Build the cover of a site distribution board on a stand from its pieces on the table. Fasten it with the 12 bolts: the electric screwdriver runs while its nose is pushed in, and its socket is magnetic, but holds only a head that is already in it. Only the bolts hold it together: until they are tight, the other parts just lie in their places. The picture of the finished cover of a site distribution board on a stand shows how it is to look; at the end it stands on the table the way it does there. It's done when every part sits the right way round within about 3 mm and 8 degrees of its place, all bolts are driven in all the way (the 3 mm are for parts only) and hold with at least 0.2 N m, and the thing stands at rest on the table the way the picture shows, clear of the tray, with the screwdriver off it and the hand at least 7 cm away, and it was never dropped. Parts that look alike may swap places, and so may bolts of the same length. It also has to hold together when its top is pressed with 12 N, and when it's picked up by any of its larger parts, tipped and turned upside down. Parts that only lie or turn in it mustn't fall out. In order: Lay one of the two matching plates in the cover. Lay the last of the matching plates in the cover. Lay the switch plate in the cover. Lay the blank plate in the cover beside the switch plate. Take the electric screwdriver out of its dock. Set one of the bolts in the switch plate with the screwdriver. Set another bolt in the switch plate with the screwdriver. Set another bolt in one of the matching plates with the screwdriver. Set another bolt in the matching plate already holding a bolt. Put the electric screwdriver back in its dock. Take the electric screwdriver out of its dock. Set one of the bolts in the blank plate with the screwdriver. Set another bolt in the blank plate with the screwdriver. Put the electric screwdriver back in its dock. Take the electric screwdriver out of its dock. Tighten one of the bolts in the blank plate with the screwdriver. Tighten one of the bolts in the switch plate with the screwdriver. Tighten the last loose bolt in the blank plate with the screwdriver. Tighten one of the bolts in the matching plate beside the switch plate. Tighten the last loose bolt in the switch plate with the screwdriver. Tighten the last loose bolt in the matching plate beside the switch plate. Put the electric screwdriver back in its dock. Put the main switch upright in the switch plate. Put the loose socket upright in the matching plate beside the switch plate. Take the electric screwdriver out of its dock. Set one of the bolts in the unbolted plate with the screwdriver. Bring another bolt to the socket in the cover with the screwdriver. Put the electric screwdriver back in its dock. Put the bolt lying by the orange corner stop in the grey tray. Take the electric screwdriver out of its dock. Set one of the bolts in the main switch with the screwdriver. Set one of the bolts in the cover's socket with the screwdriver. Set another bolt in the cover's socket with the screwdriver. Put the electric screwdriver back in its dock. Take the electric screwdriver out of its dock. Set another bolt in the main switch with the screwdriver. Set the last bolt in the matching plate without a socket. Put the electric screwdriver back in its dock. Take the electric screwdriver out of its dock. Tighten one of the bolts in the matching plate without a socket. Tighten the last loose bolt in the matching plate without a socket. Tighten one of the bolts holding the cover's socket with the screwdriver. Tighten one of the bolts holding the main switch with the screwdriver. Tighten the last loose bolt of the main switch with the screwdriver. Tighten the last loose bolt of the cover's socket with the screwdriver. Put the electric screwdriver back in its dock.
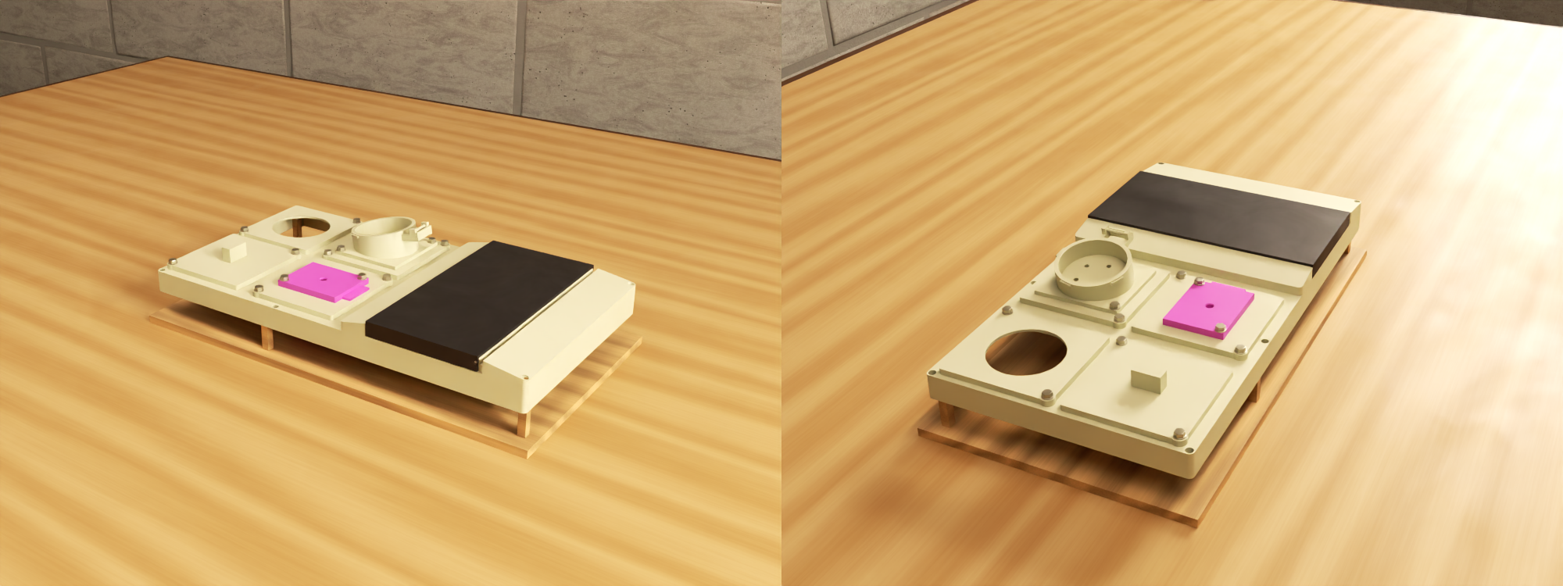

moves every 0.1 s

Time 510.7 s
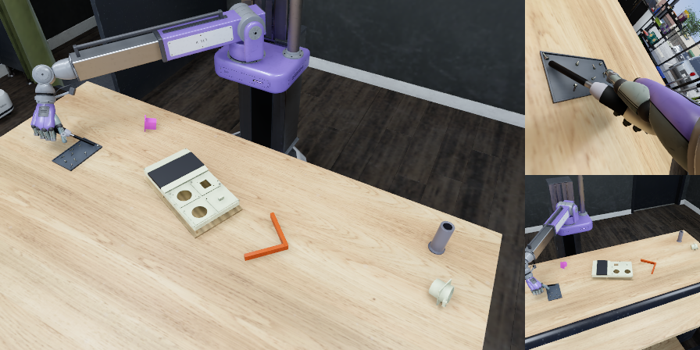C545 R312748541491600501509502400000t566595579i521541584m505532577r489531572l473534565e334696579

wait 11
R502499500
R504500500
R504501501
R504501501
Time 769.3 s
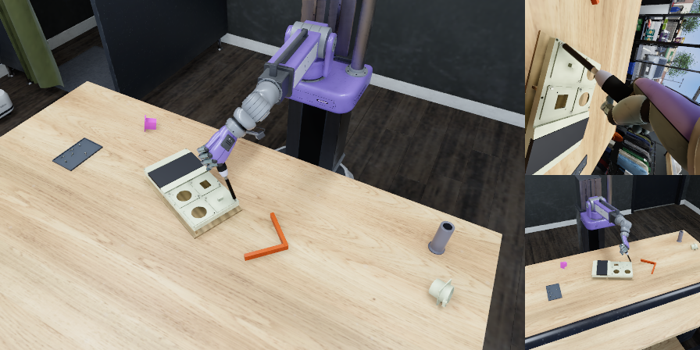C545 R455713477425561525483518403000t536565602i519531574m505529574r492526570l482529564e505678515

R493488505507503501500
R490489507510504503500
R488490509513505504500t498503499l502501498
R486490510515506504500m501500500
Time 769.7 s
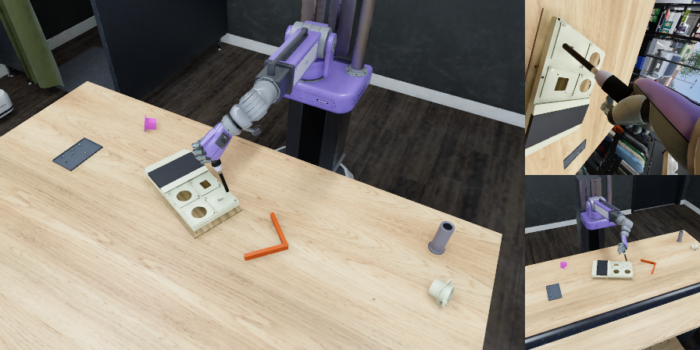C545 R451709481424552539476532408000t536565602i519531574m505529574r492526570l482529564e503674511

R486492510515506504500
R488495509513505503500t498503498
R491498508510504502500
R494500505506502502500
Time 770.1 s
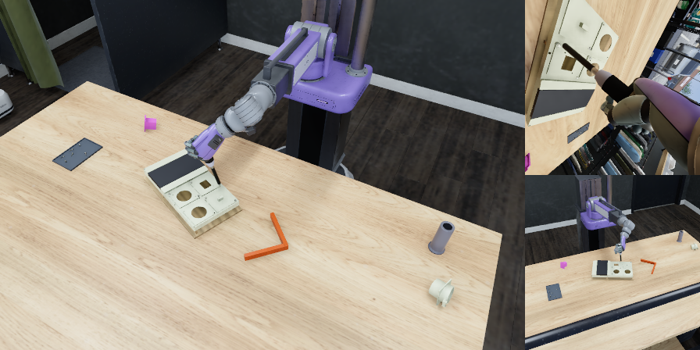C545 R446707484425541552468546417000t536565602i519531574m506529574r492526570l482529564e500674505

R497500503503501501500i501500481
hold
R500499501
hold
hold
Rm499500500
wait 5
Rl503500497
hold
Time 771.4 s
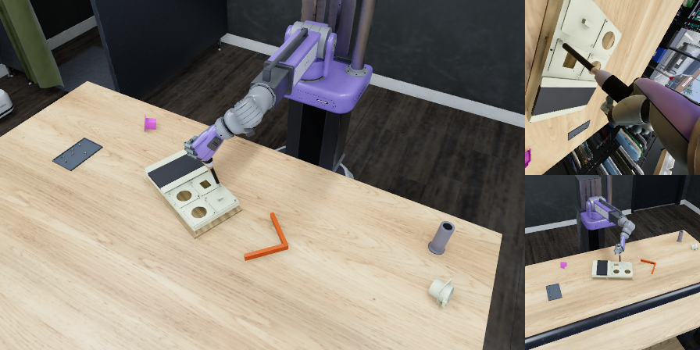C545 R446708485425539553467547418000t536565602i519531574m505529574r492526570l482529564e500675504

R500500501
R500501500
R500501500
R500501500
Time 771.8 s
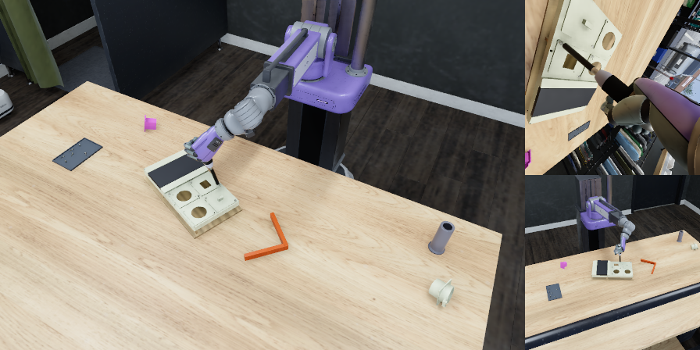C545 R446708484425539553467547418000t536565602i519531574m505529574r492526570l482529564e500675503

R500501501
hold
R500500502
R500501502l502501497
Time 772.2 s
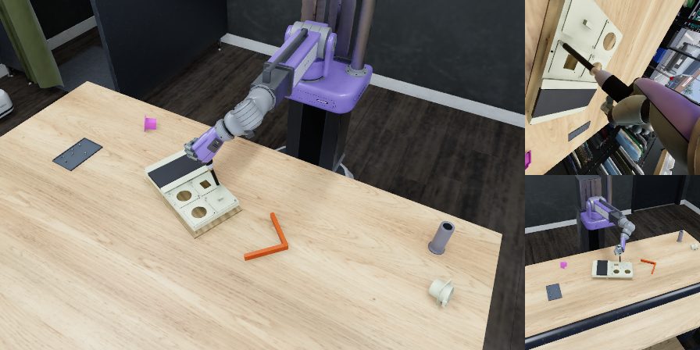C545 R446709484425539553467547418000t536565602i519531574m505529574r492526570l482529564e500676504

Ri500500482
Rt498504498
hold
hold
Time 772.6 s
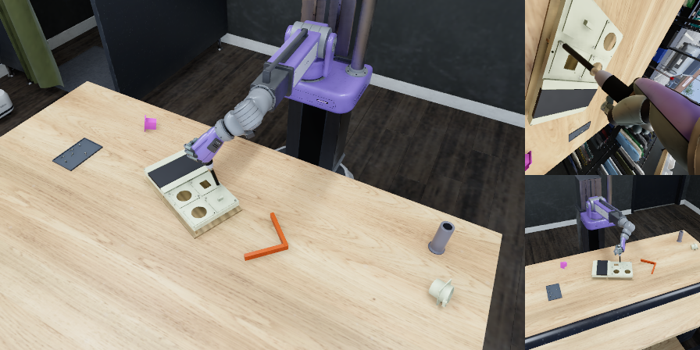C545 R446709484425540553468547418000t536565602i519531574m505529574r492526570l481529564e500676504

hold
Rl503501498
R501500501
hold
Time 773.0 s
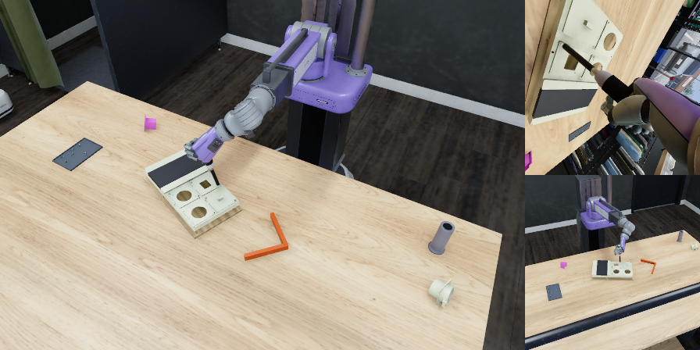C545 R446709484425540553468547418000t536565602i519531574m505529574r492526570l482529564e500676504

R502500501m501500500
R502500501
R502500502
R502500502t499503498
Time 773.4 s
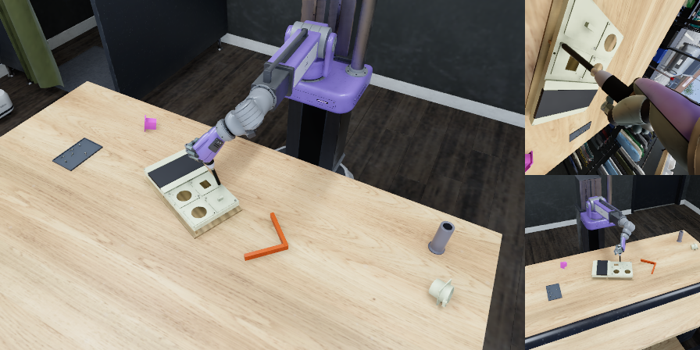C545 R446709485425540553468547418000t536565602i519531574m506529574r492526570l482529564e500676504

R502500502
hold
hold
Ri501500482
Rm500500499
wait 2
R499500500
R500499501500500502500
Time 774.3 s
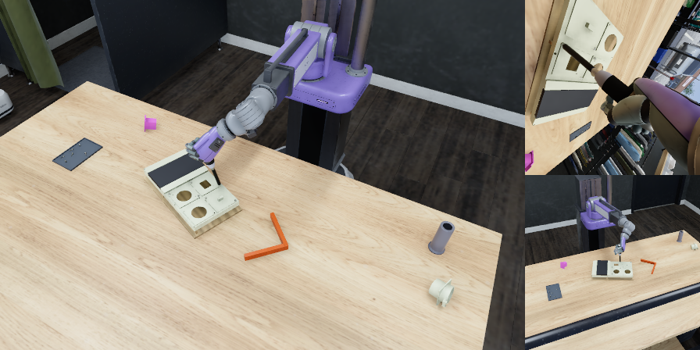C545 R447709485425540553468547418000t536565602i519531574m506529574r492526570l482529564e501676504

R506497503498500506500
R513495506496500511500l503500498
R516495507495500514500m499500500
R514496506495499513500
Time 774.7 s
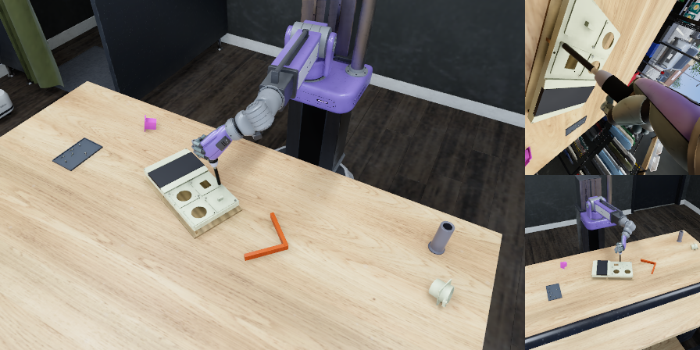C545 R451708487420532551462539416000t536565602i519531574m506529574r492526570l482529565e508679508

R508499504
R502502502499500503500t498504498
R499503501
R499503501
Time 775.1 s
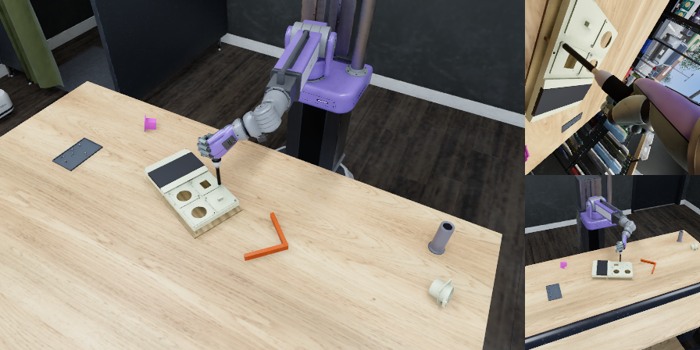C545 R453707487418529550460534415000t536565602i519531574m505529574r492526570l482529565e511682510

R499503501m501499499
hold
R499501500l502501497
hold
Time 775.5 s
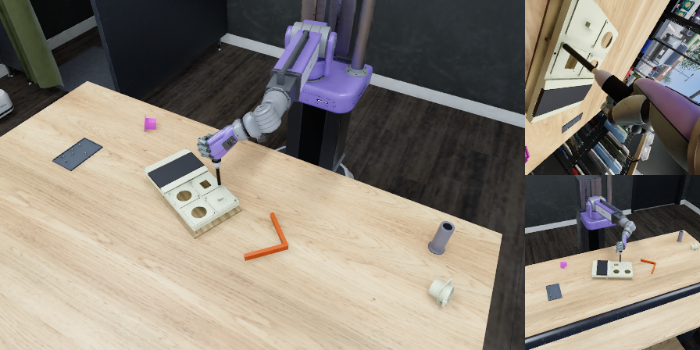C545 R453708488418529550460534415000t536565602i519531574m506528574r492526570l482529564e511682510

hold
hold
Rm500501500
hold
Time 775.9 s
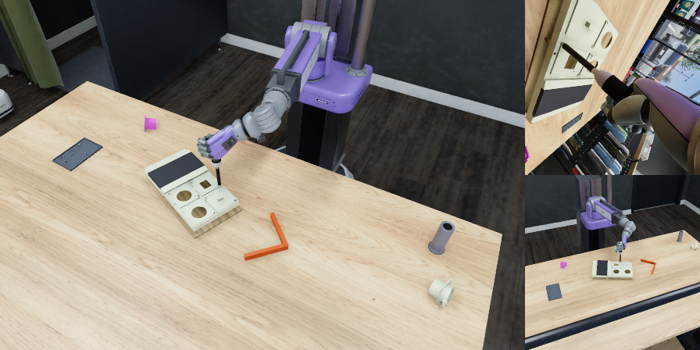C545 R453708487418529550460534415000t536565602i519531574m506528574r492526570l481529564e511682510

hold
R499502501
R499503501
hold
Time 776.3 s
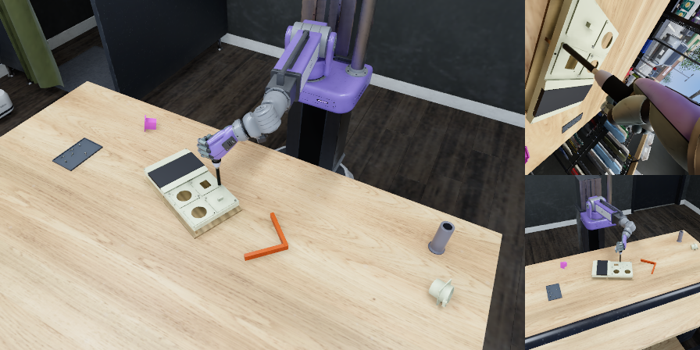C545 R453708488418529550460534415000t536565602i519531574m506529574r492526570l481529564e511682510

hold
R499502500
hold
R499502501
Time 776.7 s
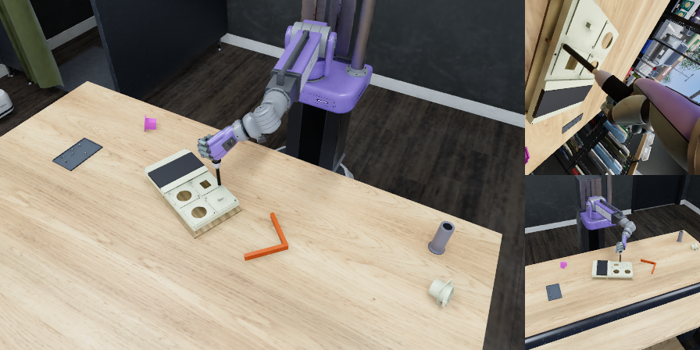C545 R453708487418529550460534415000t536565602i519531574m506529574r492526570l481529564e511682510

hold
R499502501
R499502501i500500482
R499502501
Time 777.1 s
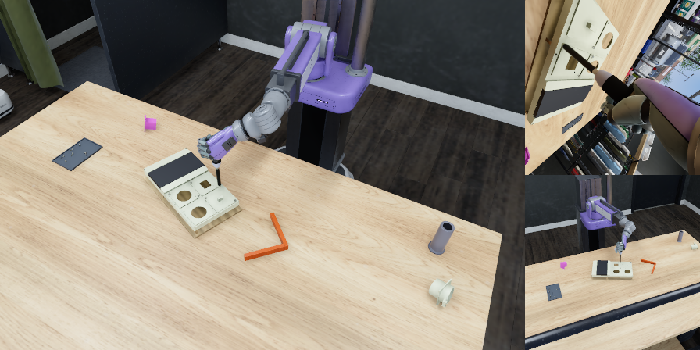C545 R453709488418529550460534415000t536565602i519531574m506529574r492526570l481529564e511683510

Rm499499499
R499502501
hold
hold
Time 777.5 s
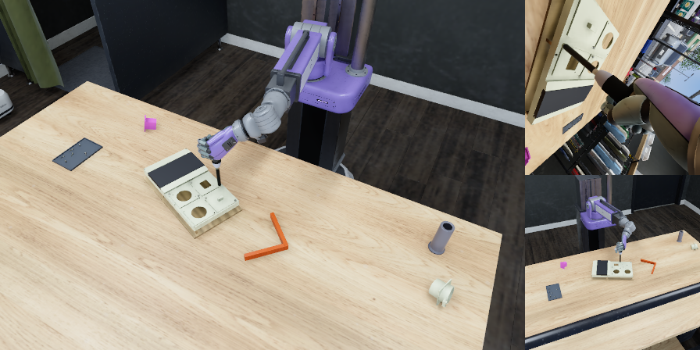C545 R453709488418530550460534415000t536565602i519531574m505528574r492526570l481529564e511683510

Rm501500500
Rl503500498
hold
Ri501500483
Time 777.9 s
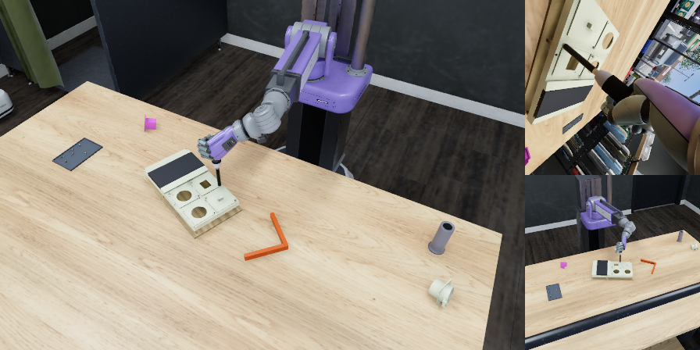C545 R453709488418530550460534415000t536565602i519531574m506528574r492526570l482529565e511683510

hold
R499502501501501501500
hold
Rm500501499
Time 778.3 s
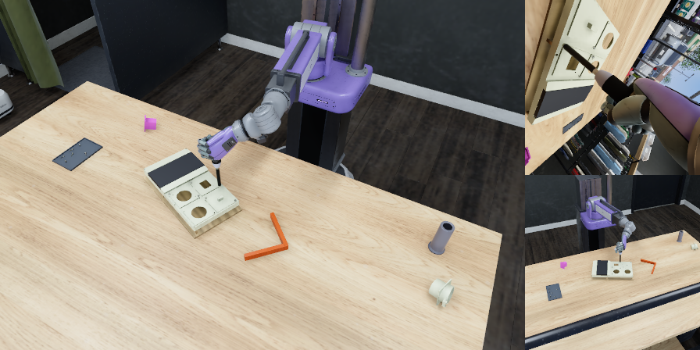C545 R453709488418530550460534415000t536565602i519531574m506528574r492526570l482529565e511683510

Rl503501497
hold
hold
hold
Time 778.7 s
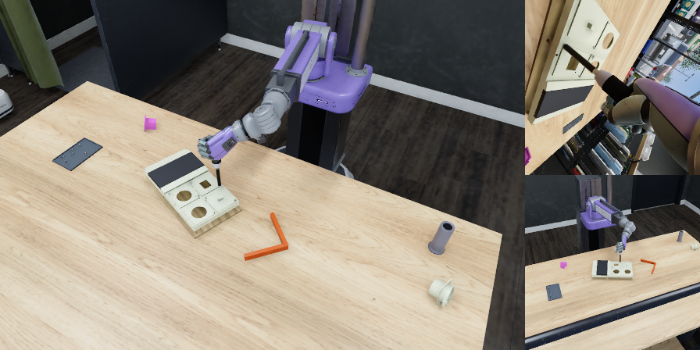C545 R453709488419530550460534415000t536565602i519531574m506529574r492526570l482529564e511683510

hold
hold
hold
hold
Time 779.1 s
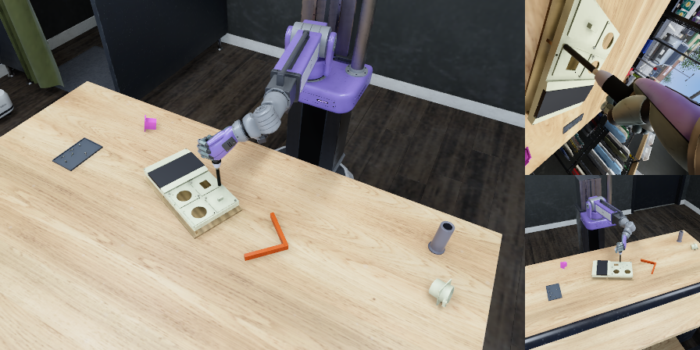C545 R453709488419530550460534415000t536565602i519531574m506529574r492526570l482529564e511683510

Rm500499500
R500501500
R500499500
R500497500
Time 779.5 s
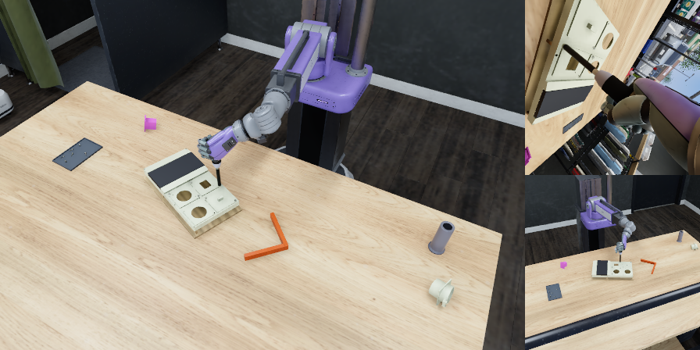C545 R453709488419529550460534415000t536565602i519531574m506528574r492526570l482529564e511683510

hold
hold
hold
Rt498505498
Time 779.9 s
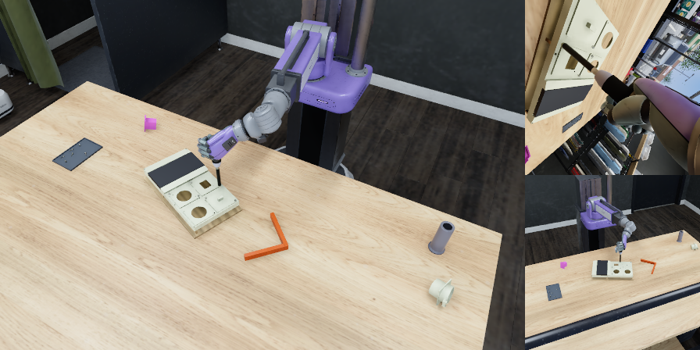C545 R453708487418529550460534415000t536565602i519531574m506528574r492526570l482529564e511682510

Rm499500499
R501501500
Rm500501499
R500500500
